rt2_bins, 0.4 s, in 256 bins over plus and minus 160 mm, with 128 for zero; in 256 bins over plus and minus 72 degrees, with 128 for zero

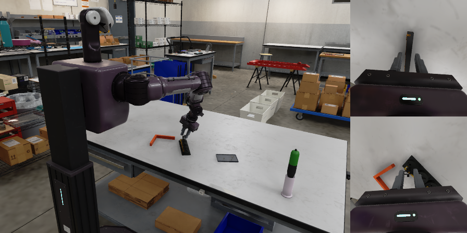R 594 -136 57, 5 36 -93, -11 -93 -36, 24. L 559 493 43, 0 0 -100, 71 -70 0, 32. Base. Camera -655 -864 719, 79 51 -35, 55 -84 2

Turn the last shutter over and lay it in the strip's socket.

0 128 129 124 128 128 128 227 128 128 128 128 128 128 181 128 128 128
